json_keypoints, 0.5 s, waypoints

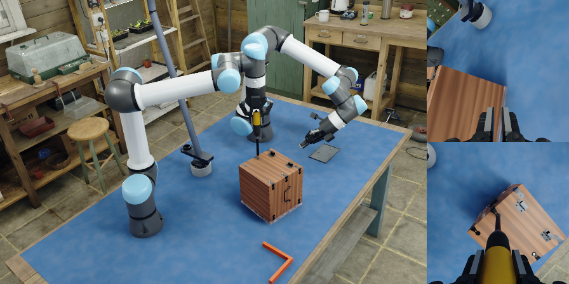R 347 10 398, -1 -1 -100, 82 57 -1, 29. L 448 224 196, -59 -49 -64, 2 78 -62, 8. Camera 1166 -1089 1183, -59 60 -54, 75 65 -10
{"right": {"points": [347.6, 10.6, 518.1, 326.5, -4.2, 398.3, 367.3, 23.8, 397.9]}, "left": {"points": [519.1, 283.0, 272.6, 448.1, 235.2, 187.4, 447.5, 213.3, 204.8]}}

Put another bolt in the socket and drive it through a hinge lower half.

{"right": {"points": [346.9, 10.4, 511.7, 329.9, -1.7, 391.9, 362.5, 20.7, 391.6]}, "left": {"points": [493.2, 361.5, 251.6, 454.5, 331.0, 141.2, 434.7, 315.9, 156.1]}}
